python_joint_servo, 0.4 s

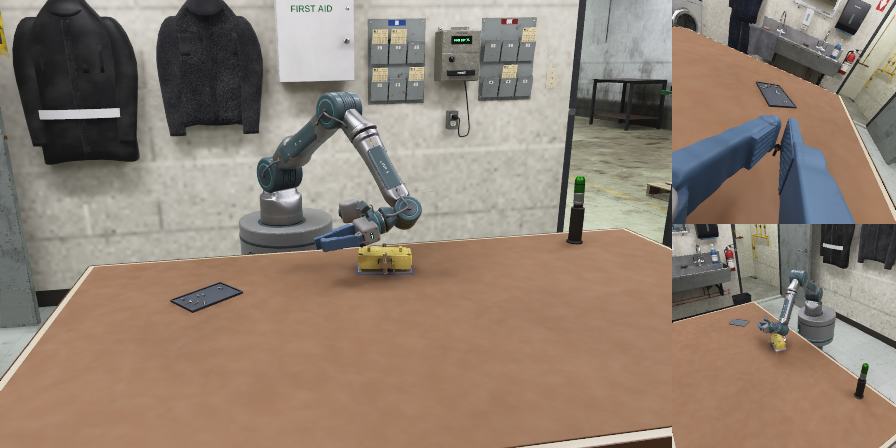R joints -61 49 90 -64 94 -41, 479 344 99, 60 -76 -24, -77 -63 7, 6. Torso joints 17. Base. Camera 1722 885 550, -89 -36 -28, -36 93 -2
arm.servo_j([-1.062, 0.860, 1.567, -1.116, 1.632, -0.718])
arm.gripper.move(0.006)
torso.move(0.017)
base.move(0.000, 0.000, 0.000)

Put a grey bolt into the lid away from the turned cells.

arm.servo_j([-1.233, 0.872, 1.559, -1.135, 1.639, -0.743])
arm.gripper.move(0.000)
